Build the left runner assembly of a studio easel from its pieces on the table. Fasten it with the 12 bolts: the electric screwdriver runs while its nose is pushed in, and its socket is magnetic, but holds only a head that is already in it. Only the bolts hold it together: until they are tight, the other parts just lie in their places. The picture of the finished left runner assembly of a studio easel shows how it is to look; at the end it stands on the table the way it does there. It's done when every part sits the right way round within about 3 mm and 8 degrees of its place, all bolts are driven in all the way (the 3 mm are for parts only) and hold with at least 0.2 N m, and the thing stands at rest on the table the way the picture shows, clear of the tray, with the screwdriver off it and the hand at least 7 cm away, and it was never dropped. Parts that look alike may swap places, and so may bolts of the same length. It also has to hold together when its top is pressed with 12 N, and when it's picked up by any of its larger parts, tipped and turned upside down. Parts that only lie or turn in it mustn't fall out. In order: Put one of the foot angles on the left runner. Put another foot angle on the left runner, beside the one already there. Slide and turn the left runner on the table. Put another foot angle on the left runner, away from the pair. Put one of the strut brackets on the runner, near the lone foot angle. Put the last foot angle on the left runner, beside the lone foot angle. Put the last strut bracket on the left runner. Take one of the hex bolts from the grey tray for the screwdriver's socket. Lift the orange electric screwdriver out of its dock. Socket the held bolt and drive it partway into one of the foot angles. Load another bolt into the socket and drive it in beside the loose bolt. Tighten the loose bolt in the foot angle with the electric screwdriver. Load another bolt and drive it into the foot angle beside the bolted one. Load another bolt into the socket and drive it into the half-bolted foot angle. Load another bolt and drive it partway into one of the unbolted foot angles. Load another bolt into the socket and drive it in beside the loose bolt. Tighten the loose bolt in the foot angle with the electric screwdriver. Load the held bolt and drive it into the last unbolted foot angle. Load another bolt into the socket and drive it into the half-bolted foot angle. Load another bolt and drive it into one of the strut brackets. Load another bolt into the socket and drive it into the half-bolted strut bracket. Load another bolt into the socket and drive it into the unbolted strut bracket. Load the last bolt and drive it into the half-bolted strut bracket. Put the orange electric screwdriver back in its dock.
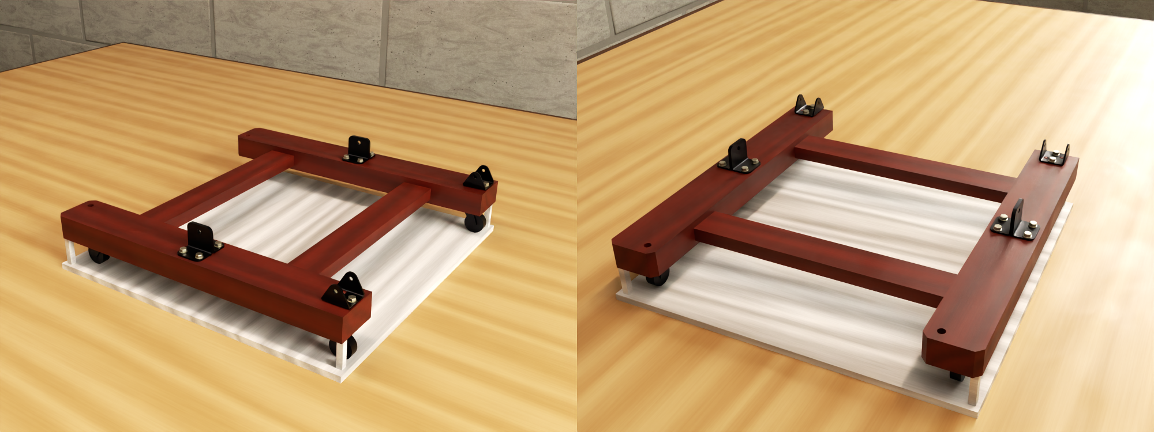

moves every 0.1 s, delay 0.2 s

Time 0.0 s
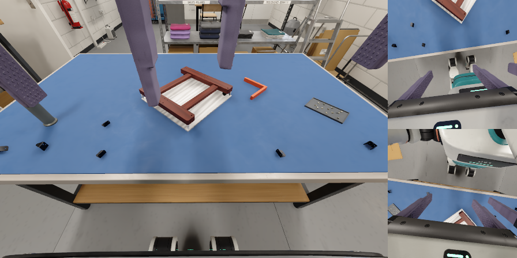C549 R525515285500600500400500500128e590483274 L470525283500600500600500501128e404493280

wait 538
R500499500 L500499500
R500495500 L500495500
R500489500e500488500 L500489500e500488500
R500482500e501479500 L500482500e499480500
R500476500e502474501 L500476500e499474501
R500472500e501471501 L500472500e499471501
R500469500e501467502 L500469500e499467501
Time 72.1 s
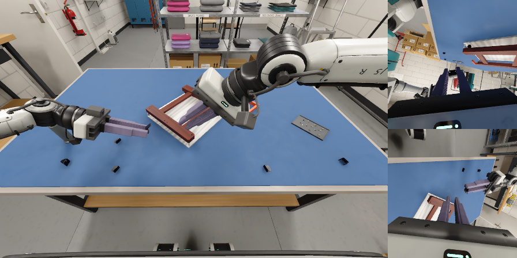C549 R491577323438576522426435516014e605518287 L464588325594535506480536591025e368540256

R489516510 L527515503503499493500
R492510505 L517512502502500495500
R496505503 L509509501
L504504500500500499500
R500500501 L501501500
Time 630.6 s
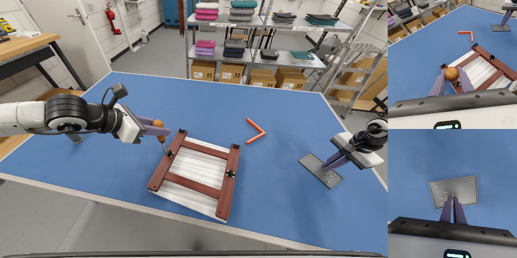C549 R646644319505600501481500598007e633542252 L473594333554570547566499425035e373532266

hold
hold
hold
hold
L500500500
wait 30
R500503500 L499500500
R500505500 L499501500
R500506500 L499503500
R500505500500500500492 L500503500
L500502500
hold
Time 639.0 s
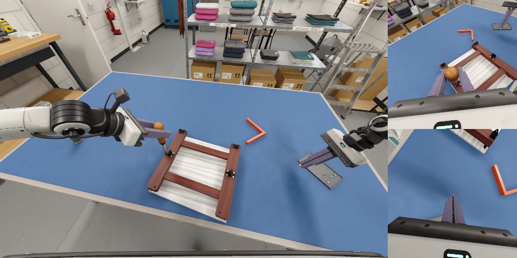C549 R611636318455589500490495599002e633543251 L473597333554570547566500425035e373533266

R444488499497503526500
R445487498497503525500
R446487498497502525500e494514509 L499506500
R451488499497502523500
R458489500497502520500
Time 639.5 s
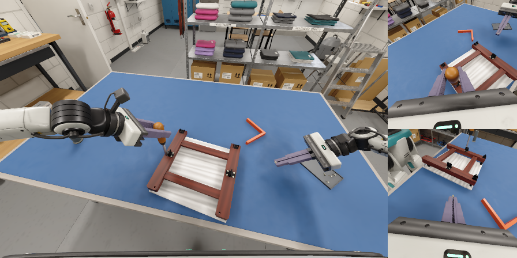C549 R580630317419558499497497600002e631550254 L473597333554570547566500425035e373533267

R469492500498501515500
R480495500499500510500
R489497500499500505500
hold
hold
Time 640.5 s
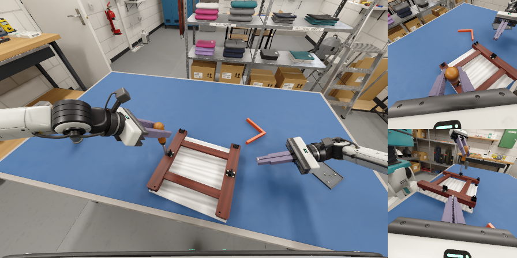C549 R562625317405532499499501600002e627557258 L473597334554570547566500425035e373533267

hold
hold
hold
hold
L499506500
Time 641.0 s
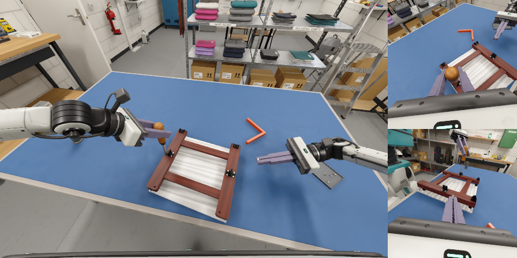C549 R562625317405532499499501600002e627557258 L473597333554570547566500425035e373534267

hold
hold
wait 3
L499503501500499500500
L499498501500497500500
L499495501500497500500
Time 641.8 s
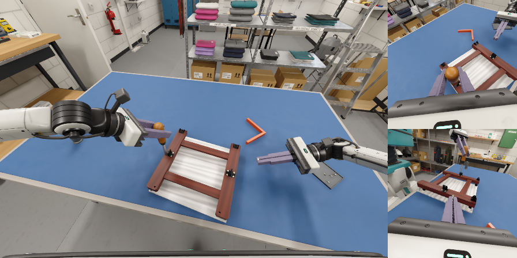C549 R562625317405532499499501600002e627557258 L473597333554570547566500425035e373534267

L499494500
L500489500
L501482499500500501500
L501484499e501489500
L500488500
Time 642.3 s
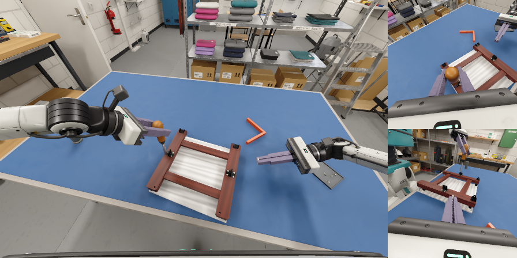C549 R562625317405532499499501600002e628557258 L473594333552570549568499427035e373533266

L500493500
hold
hold
hold
hold
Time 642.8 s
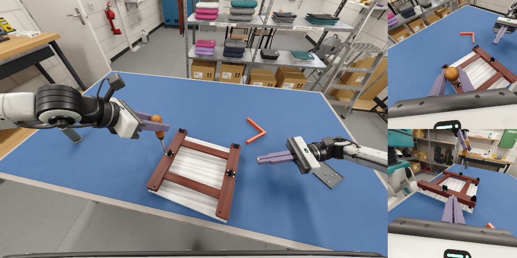C549 R562624317405532499499501600002e628557257 L473589333552570548568500427035e373529266

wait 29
L500498500
L501496500
L506495499
L513494498
L523493497500499500500
L532492496
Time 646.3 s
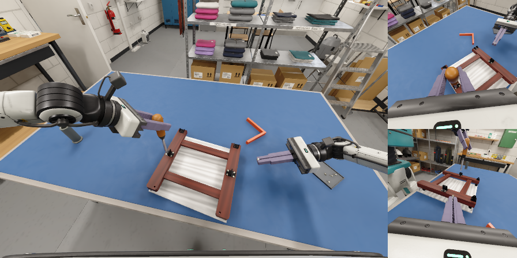C549 R562624317405532499499501600002e628557257 L475587333552570548568500427035e374529266

L541493495500499500500
L546494494
L549494493500499500500e540494536
R500500500500500501500 L549494493
L550494494500499500500
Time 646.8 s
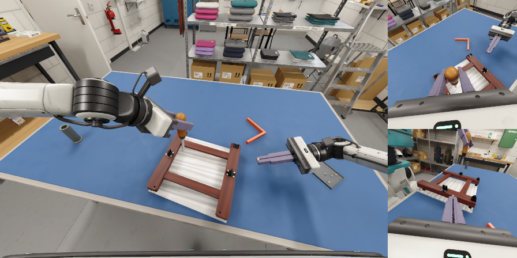C549 R562624317405532499499501600002e628557257 L496584331551571549570500428035e386527282

L550494495
L550494494
L550494493501499499500
L549494493
L549494493500499500500
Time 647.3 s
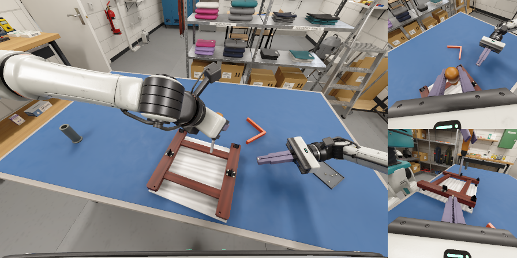C549 R562624317405531499499501600002e628557258 L523581327550571550571500429035e413524298

L549494493
L549494493500499500500
L546495493
L543497494
L535500496
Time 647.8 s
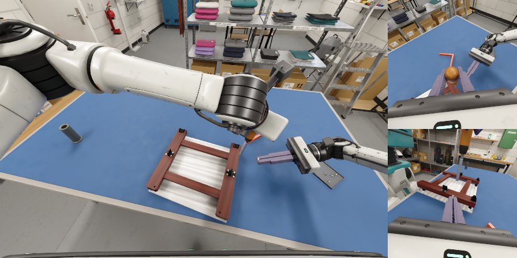C549 R562624317405531499499501600002e628557258 L550578324548572551573500431035e442523302

L526504497501499500500
L515507499
L507509500
L502508500
L500505499
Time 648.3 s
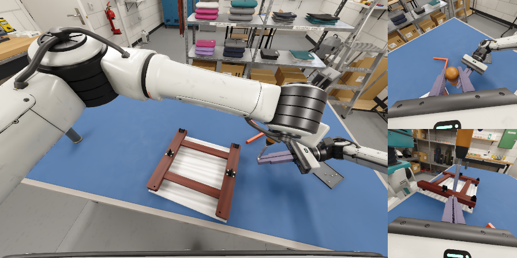C549 R562624317405531499499501600002e627557258 L565580322547571552573501432035e460524299

hold
L499500500
hold
hold
hold
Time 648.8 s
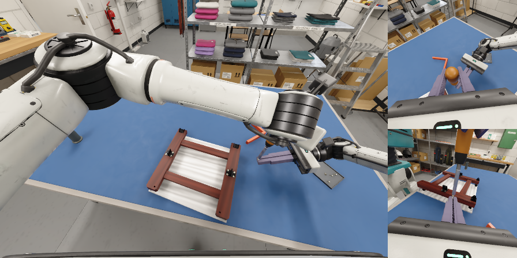C549 R562624317405531499499501600002e628557258 L566583322547571552573501432035e461525299

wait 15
L501500499
L501502499
L501503499
L500502500
L499501500
L499502500
hold
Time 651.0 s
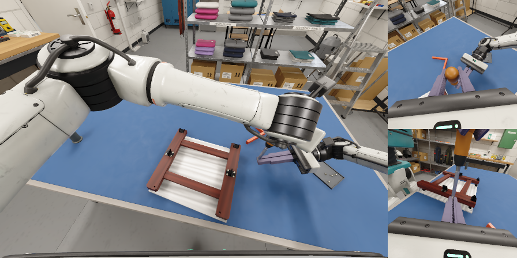C549 R562624317405531499499501600002e628557258 L566584321547571552573501432035e461526299

hold
hold
hold
hold
hold
hold
hold
hold
hold
hold
hold
hold
hold
hold
L500500500
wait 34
R500499500500500500514
R500499500500500500507
hold
hold
hold
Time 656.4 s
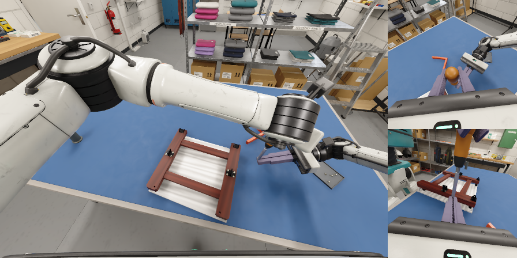C549 R562624317405532499499501600002e628557258 L566584322547571552573501432035e461526299

R500501499
hold
hold
hold
hold
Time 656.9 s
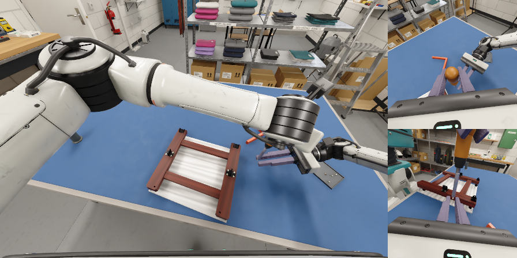C549 R562624317405531499499501600014e628557257 L566584322547571552573501432035e461526299

hold
R502499500e500496502 L500498499
R505498500 L500496499
R511498500502500498500 L495493500
R516499500504499496500 L489492502
R524500500507497493500 L479493504
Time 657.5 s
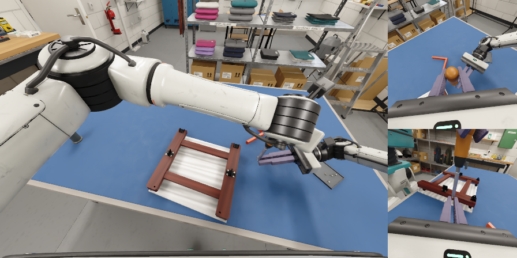C549 R563624317405531499499501600007e628556258 L566584321547571552573501432035e461526299

R531502500510495489500 L469495506
R536505500514493485500 L460497508
R539508499517492481500 L453500508
R540509499518490480500 L450502508
R540509498517488480500 L448502509500500500500
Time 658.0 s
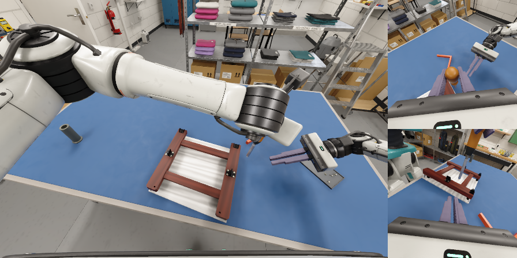C549 R578625317412547499491485598007e630552255 L552581324548571552573501432035e447523302

R541509499516486479500 L448503510
R541509500515485479500 L448503510
R542508500513485479500 L448503510
R542508499512484479500e503489492 L449502510
R543508499511483479500 L449502509
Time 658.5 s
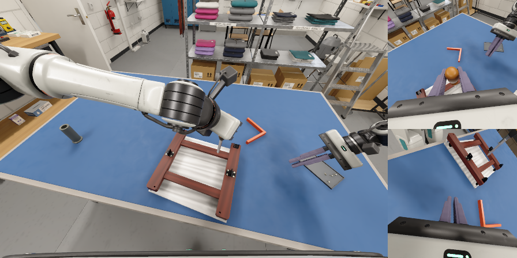C549 R600630316436577501459465584007e634545248 L524582329548571552573500432035e418524299

R543508499510482479500 L448503508
R543507499508482478500 L448503509
R542505500506481478500 L449502509500500499500
R540506500504482480500 L453502508
R537508500503484482500 L458505507e472501469
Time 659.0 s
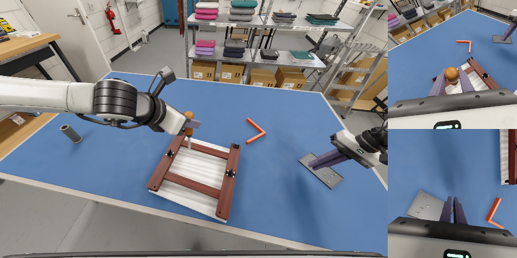C549 R624634316471596503422474557007e635542244 L496585334548571552573500432035e391526285

R530511499502487485500 L468508506
R521512499502490489500 L477512505
R512513500501494494500 L487514502
R505513499500498497500 L495513500
R501510499 L500510500
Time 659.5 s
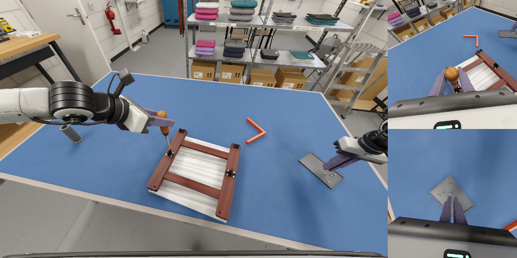C549 R641639316500600505405498532007e635542244 L476588338549570552573500432035e376528270

R500506500 L500507500
R500503500
hold
R500500500
hold
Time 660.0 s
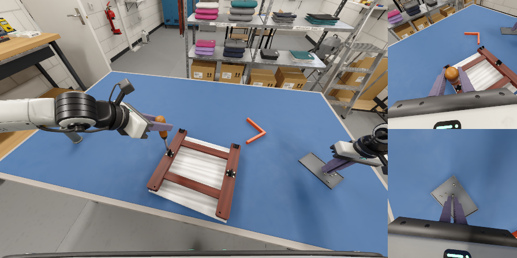C549 R643643316502600505405501530007e635543245 L474593338549570552573500432035e376531270

hold
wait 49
R500502500 L500501500
R500505500
R500506500 L500502500
R500505500500500500492 L500502500
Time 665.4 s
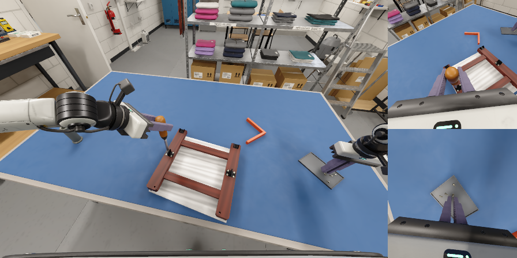C549 R643644316502600505405501530007e635543245 L474594338549570552573500432035e376531270

R500503500 L500502500
L500502500
hold
L500501500
hold
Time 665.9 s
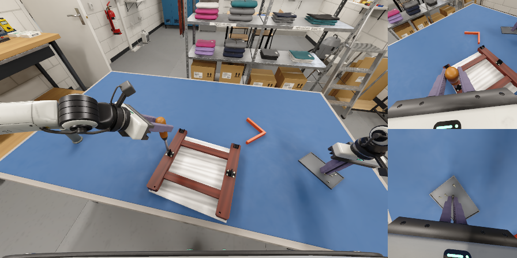C549 R643646316502600505405501530002e635544246 L474595338549570552573500432035e376531271

hold
hold
L500500500
hold
hold
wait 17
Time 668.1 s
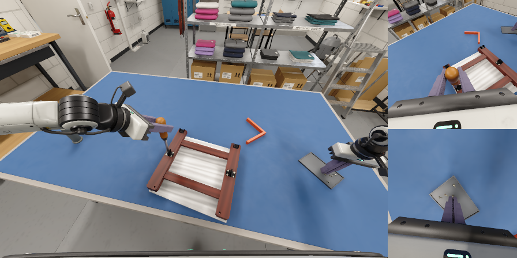C549 R643646316502600505405501530002e635544246 L474595338549570552573500432035e376532271

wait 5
R500499500 L500501500
R500496500 L500502500
R497492500500502502500 L500504500
R492489500500504504500 L500507500
R482488500499507508500 L500507500
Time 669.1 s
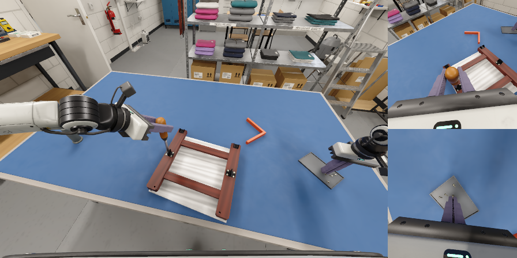C549 R643644316502600505405500530002e635544246 L474595338549570552573500432035e376532271

R473488501498511512500 L500506500
R463489501497515517500
R456491501495518520500e499498503
R452492501494520522500
R452492502493520522500
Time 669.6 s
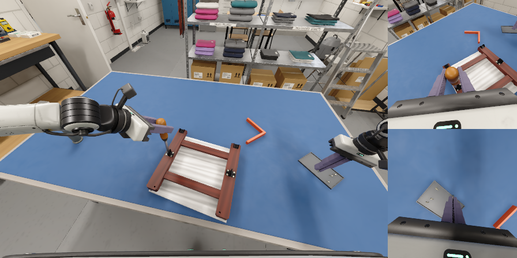C549 R629638316481598503415482549002e635543245 L474596338549570552573500432035e376532271

R453492501491519522500 L499506500
R453491501489518523500
R452491501487517522500
R453490502486516522500
R454490502485514522500
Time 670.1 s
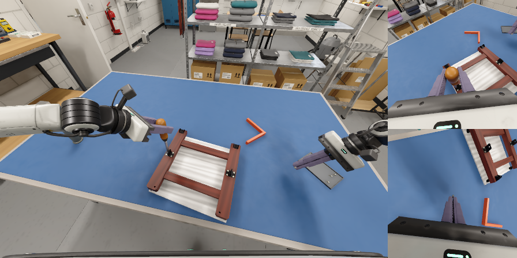C549 R602634317443582502451465580002e634545248 L474597338549570552573500432035e376533271

R455490501484513521500e495509511 L500506501
R454489501483513521500
R454488501482512521500
R459490500483509520500
R466491501485507517500
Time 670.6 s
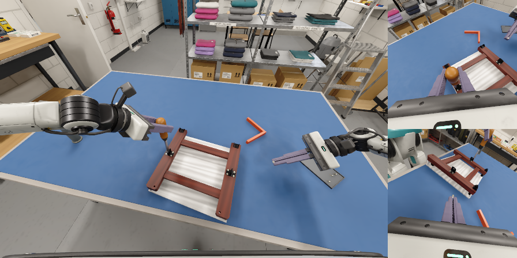C549 R577627317416554500487480597002e631549254 L474596338549570552573500432035e376532271

R475494502489505512500
R484496501493503508500
R492498500496501504500
hold
hold
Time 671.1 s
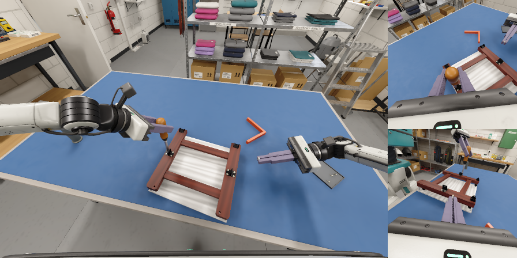C549 R562623317405531499499500600002e628556258 L474596338549570552573500432035e376532271

L500506500
hold
hold
hold
hold
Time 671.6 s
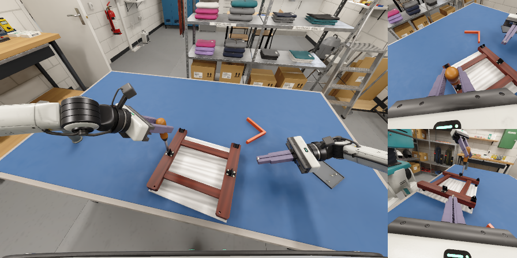C549 R562623317405531499499501600002e628556258 L474596338549570552573500432035e376532271

hold
hold
hold
hold
hold
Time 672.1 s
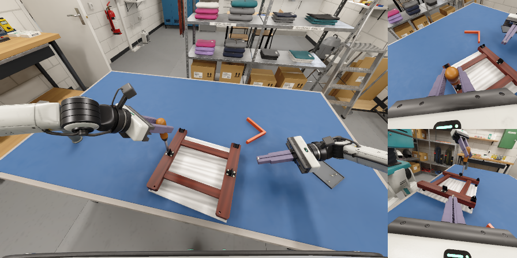C549 R562623317405531499499501600002e628556258 L474596338549570552573500432035e376532271

hold
L500506500
hold
L499502500500498500500
L499498500500496500500
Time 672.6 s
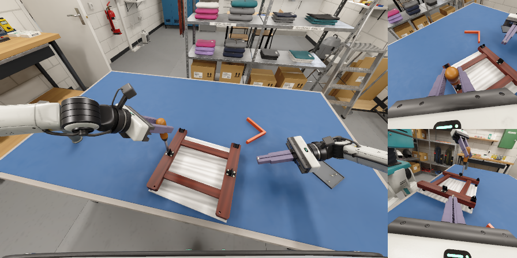C549 R562623317405531499499501600002e628556258 L474596338549570552573500432035e376532271

L499495501
L500494500e501493501
L500488500
L501482499
L501485499
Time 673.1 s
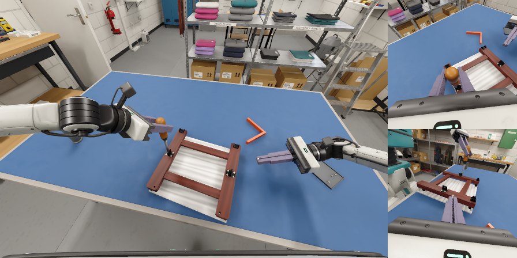C549 R562624317405531499499501600002e628557258 L474595338547570554575500434035e376533271

L500488500
L500493500
L500497500
hold
hold
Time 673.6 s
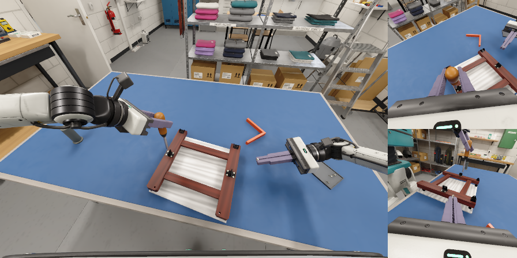C549 R562625317405531499499501600002e627557258 L474589338547570554575500434035e376529270

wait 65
L500499500
R499500500500499500500 L500498500
R499500500500497500500 L501496500
R500500500500494500500 L506495499500501500500
R500500500500491500500 L513494498500502500500
R499500500500489500500 L523492496500503500500
R499500500500488500500 L533492494500505500500
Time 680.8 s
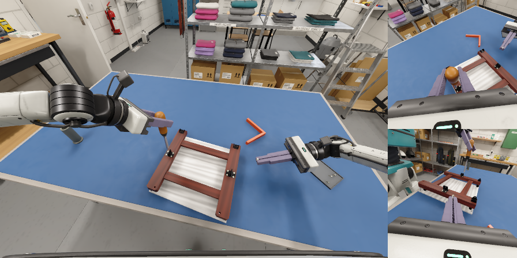C549 R562625317405531494494501600002e626558261 L476588338547570553575500434035e377529271

R500500500500487500500 L542493492500507500500
R501500500500487500500 L548494490500507500500e531492529
R500500500500489500500 L550494490500507500500
R500500500500491500500 L550494490500508500500
R500500499500493500500 L550494489500508499500
